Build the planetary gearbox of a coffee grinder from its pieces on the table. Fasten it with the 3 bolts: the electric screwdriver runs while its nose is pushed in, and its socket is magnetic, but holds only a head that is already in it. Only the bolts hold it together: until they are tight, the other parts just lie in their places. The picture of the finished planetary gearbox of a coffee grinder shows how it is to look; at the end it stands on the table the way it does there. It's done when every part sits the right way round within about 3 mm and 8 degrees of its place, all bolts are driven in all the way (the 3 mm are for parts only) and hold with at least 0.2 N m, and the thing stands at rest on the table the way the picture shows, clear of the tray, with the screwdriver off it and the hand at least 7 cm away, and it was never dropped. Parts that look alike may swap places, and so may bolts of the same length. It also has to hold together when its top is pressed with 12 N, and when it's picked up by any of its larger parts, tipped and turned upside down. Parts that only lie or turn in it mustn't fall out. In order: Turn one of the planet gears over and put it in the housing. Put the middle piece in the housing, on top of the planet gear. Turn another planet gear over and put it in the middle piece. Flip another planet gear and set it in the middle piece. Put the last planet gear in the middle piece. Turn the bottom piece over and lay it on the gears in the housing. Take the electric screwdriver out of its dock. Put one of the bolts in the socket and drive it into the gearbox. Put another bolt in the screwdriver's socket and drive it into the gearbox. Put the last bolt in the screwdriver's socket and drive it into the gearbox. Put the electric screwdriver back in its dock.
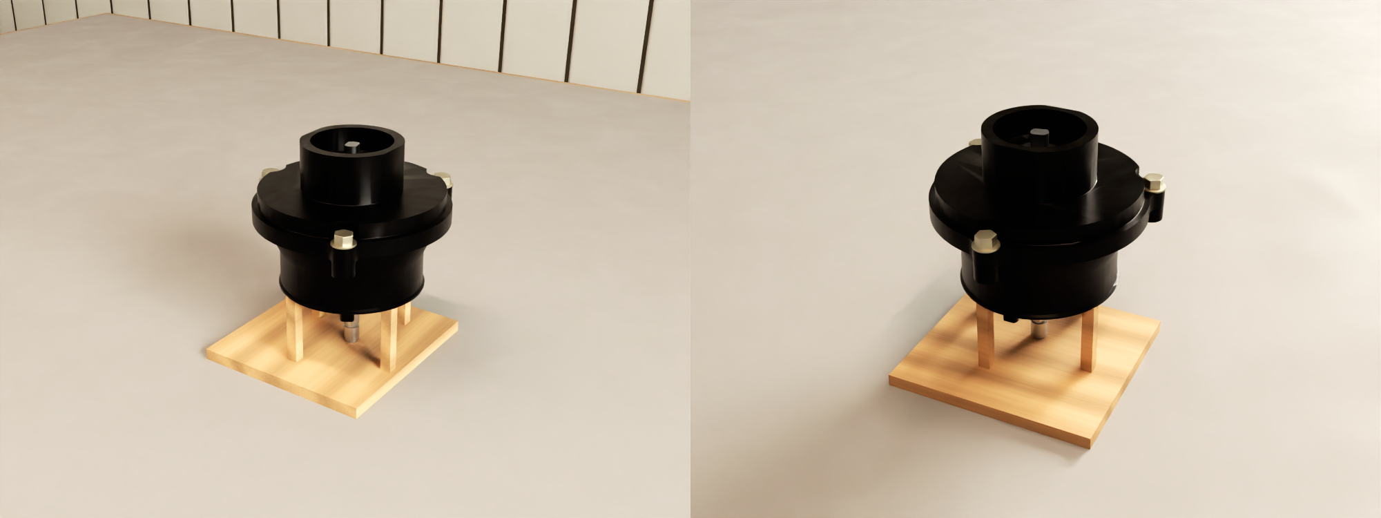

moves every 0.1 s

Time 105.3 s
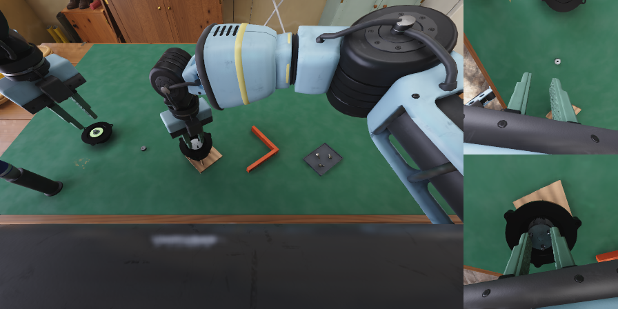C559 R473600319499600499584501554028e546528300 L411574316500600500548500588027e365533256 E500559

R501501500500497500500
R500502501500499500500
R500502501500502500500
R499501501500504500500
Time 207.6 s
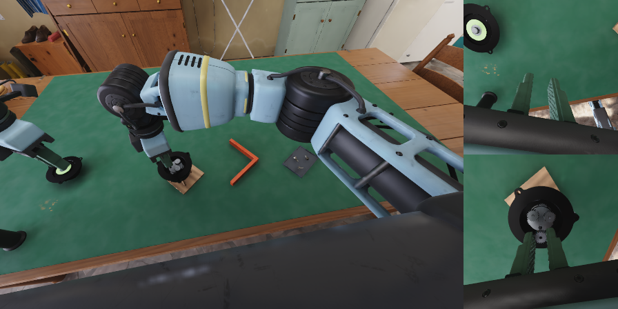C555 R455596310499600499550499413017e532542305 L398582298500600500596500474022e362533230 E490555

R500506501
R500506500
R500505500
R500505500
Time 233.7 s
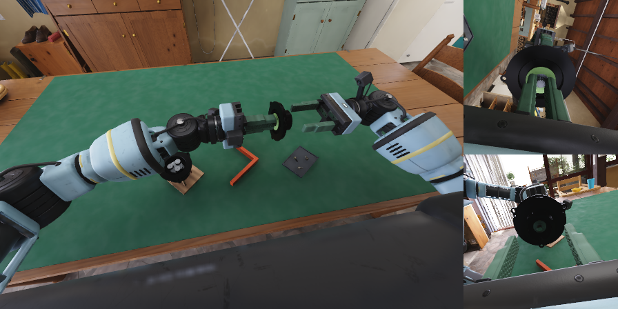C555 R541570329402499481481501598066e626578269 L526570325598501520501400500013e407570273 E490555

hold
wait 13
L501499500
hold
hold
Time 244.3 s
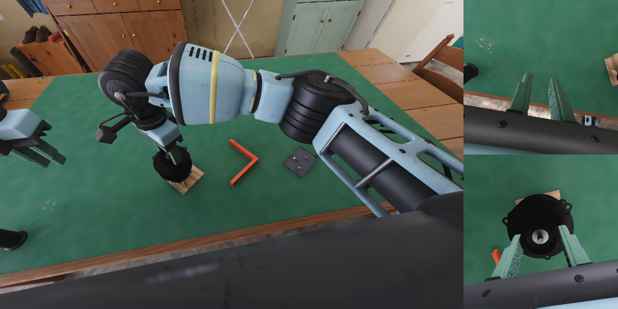C555 R458591311500600499420501560050e534544306 L398578298500600501598500519024e364521228 E490555

L500500500
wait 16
R500501499499500499500
R500502499
R500503500498500498500
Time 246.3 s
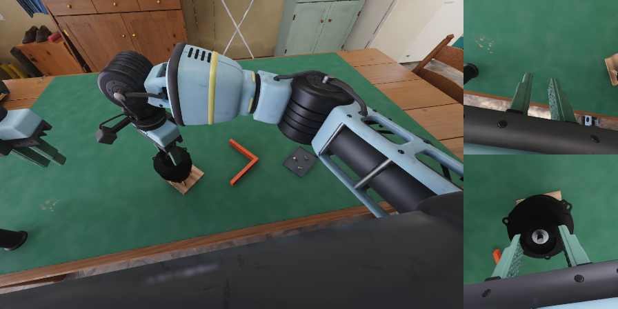C555 R458591311501600498420502560050e534544305 L398578298500600501598500519024e364521228 E490555

R500503500497500498500
R500504500497500498500
R500505500498500498500
R500505500498500498500
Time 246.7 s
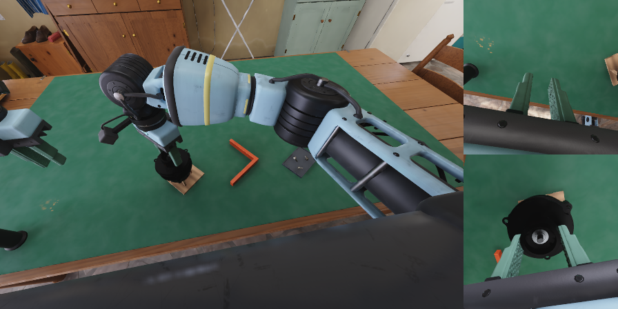C555 R458593311504600494420507560050e532545304 L398578298500600501598500519024e364521228 E490555

R500505500498500498500
R501505500
R501504500
R500503500499500500500
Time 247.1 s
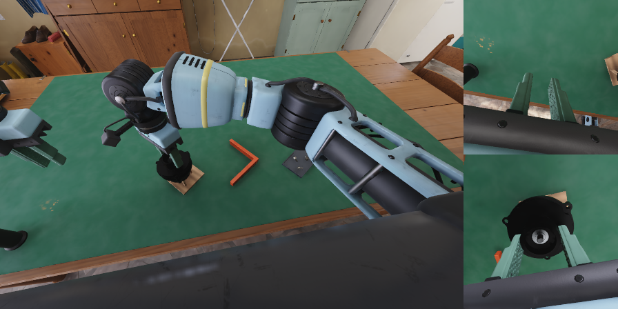C555 R458596311506600492420509560050e531546304 L398578298500600501598500519024e364521228 E490555

R500502500
hold
hold
hold
R500501500
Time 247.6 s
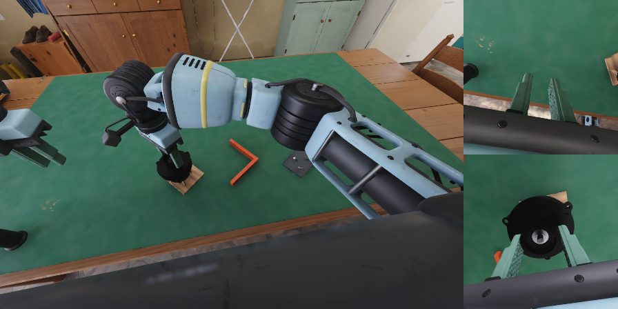C555 R458596312506599491420510559050e531547304 L398578298500600501598500519024e364521228 E490555

hold
hold
R500501500501505499500
R500501501501511499500
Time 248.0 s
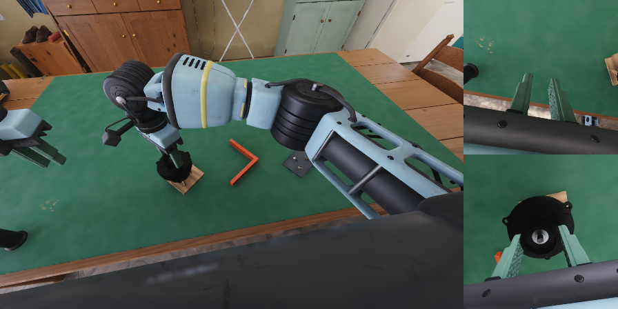C555 R458596312506599492422510562050e531547304 L398578298500600501598500519024e364521228 E490555

R499501501501515499500
R499501502501516499500
R499501502501507500500
R498502503500494501500
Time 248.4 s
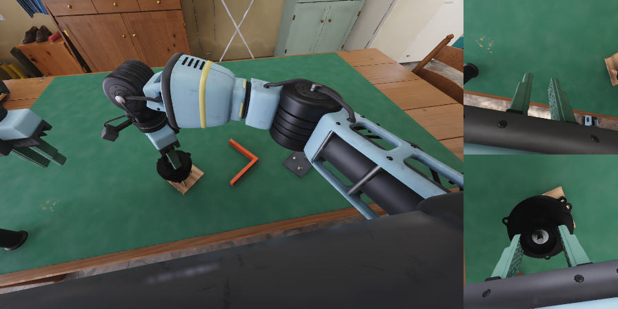C555 R458596312506599491434511575050e530547304 L398578298500600501598500519024e363521228 E490555

R498502503500486501500
R498502503500484502500
R498502502500483502500
R498502501500482502500
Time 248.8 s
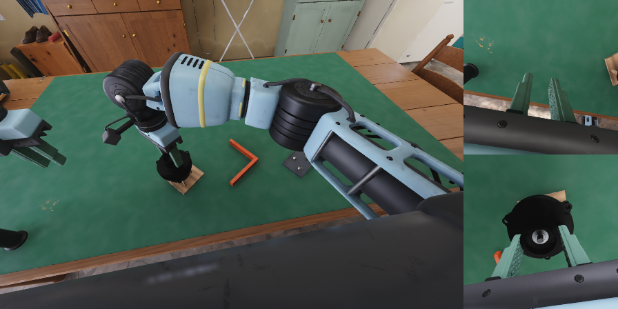C555 R457596312507599491419510558050e530546304 L398578298500600501598500519024e363521228 E490555

R498502501499482502500
R499500500499482502500
R499501500500492501500
R499501501502507501500
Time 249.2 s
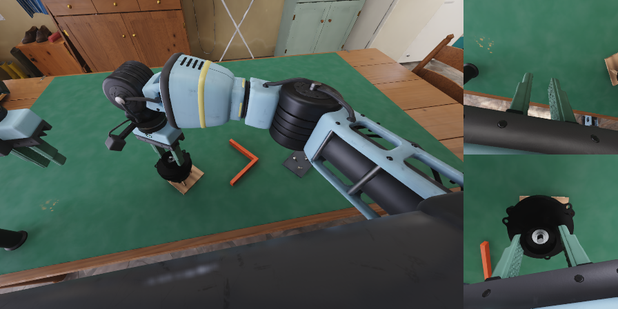C555 R457597312506599492408509539050e530546304 L398578298500600501598500519024e363521228 E490555

R500501500503516501500
R500501500504517502500
R500500500504512503500
R501499499504506504500
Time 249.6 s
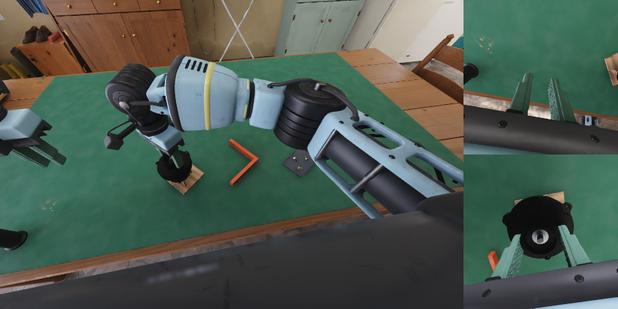C555 R458597312503600496419505558050e533547305 L398578298500600501598500519024e364521228 E490555

R501499499503503503500
R500499499
hold
hold
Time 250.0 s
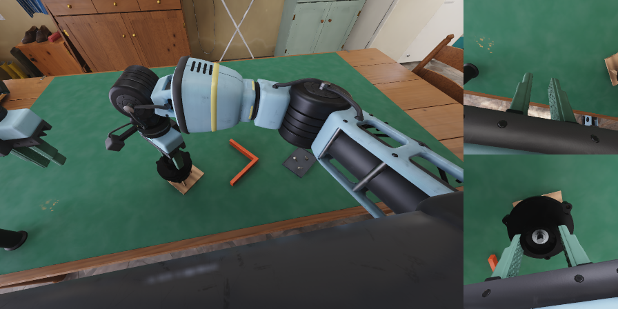C555 R458597312500600499420501560050e534547305 L398578298500600501598500519024e364521228 E490555

hold
hold
hold
hold
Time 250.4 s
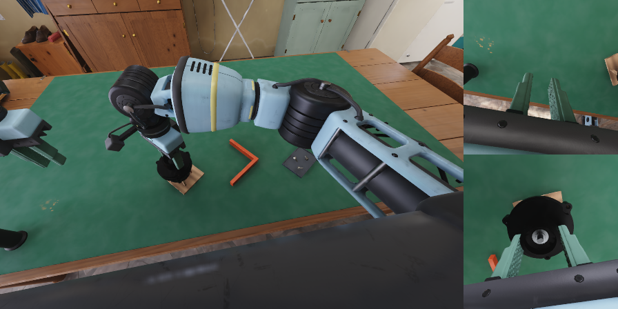C555 R458597312500600499420501560050e534547305 L398578298500600501598500519024e364521228 E490555

hold
R500500500
R500501499
R500502499
R500502500
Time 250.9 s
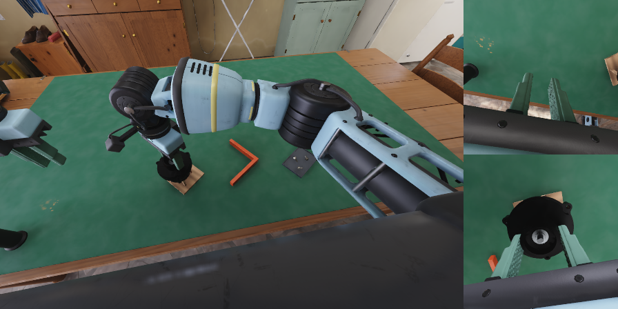C555 R458598312500600499420501560050e534547305 L398578298500600501598500519024e364521228 E490555

R500501500
hold
R500501500500500500500
hold
hold
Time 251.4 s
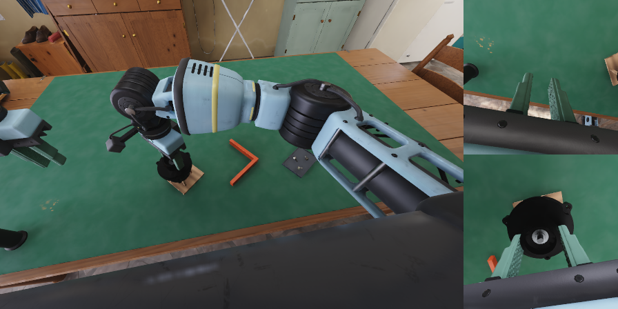C555 R458598312500600499420500560050e535548306 L398578298500600501598500519024e364521228 E490555

hold
hold
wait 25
R501500500
hold
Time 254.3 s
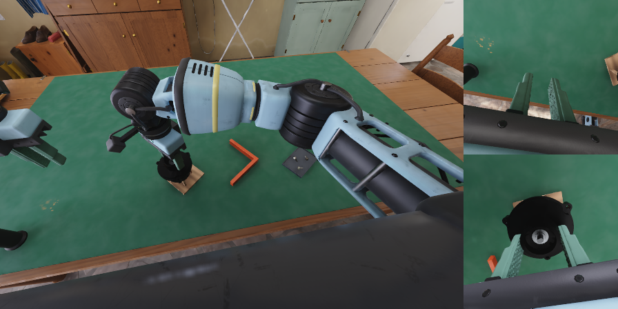C555 R458598312500600499420500560050e535548306 L398578298500600501598500519024e364521228 E490555

hold
hold
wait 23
R500500500500500500515
R500500500500500500512
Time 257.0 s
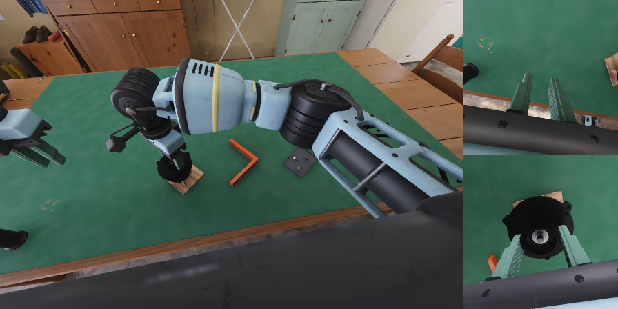C555 R458598312499600499420500560057e535548306 L398578298500600501598500519024e364521228 E490555

hold
hold
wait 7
R500496500
R500491500
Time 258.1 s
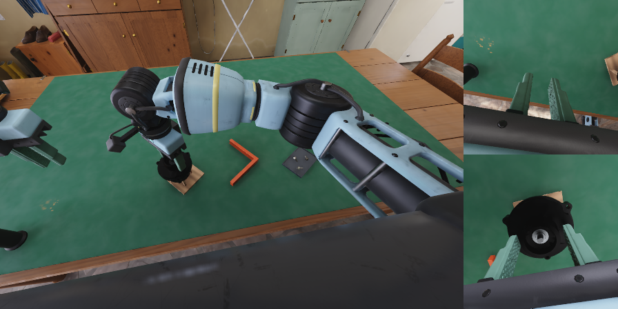C555 R458597312500600499420500560062e535547306 L398578298500600501598500519024e364521228 E490555

R500483500
R501476500
R501477500
R501483500
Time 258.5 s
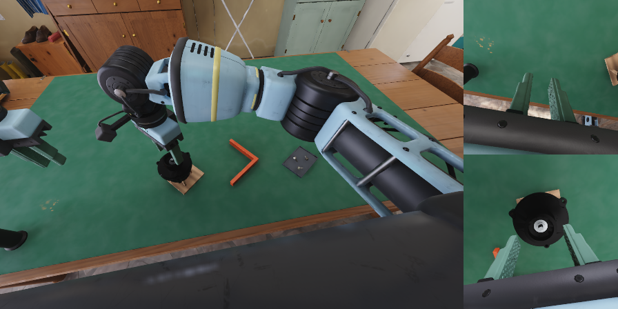C555 R458588312499600499420500560062e535543306 L398578298500600501598500519024e364521228 E490555

R500491500
hold
hold
hold
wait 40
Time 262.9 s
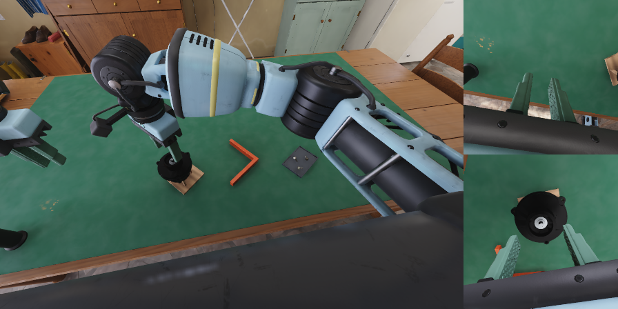C555 R458586312500600499420500560062e535541306 L398578298500600501598500519024e364521228 E490555

E511500
E536500
E569500
E601500
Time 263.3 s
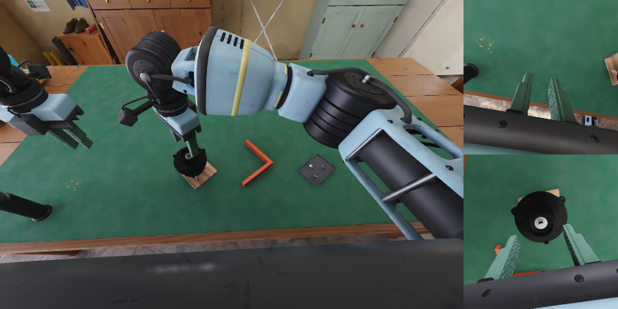C555 R473586318499600499432500573062e548541299 L412578315500600501600500501024e365521253 E500555

E624500
E635500
E630500
E611500
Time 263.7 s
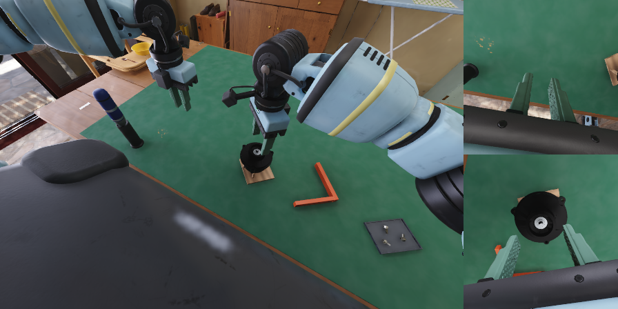C555 R525586319499600500482500598062e577541263 L471578350500600501585500447024e398521322 E533555

E580500
hold
hold
hold
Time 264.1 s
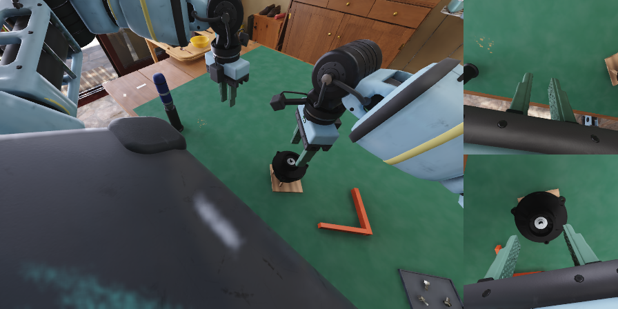C555 R543586312499600500503500600062e582541246 L497578353500600501572500431024e420521341 E545555

hold
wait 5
R500498500 L500499500
R500492501 L500493499e500509502
R500484501e497481499 L500483499e500512503
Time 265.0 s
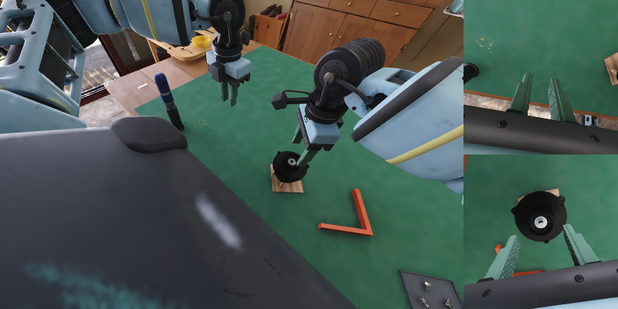C555 R543585312499600500503500600062e582541246 L497577353501600501572500430024e420523342 E545555

R500476501e496470498 L499477500501500500500
R500472500501500499500e495465497 L500473500e501497500
R500474499e495467496 L500473500
R500478500500500500500e494471496 L499479501e503501499
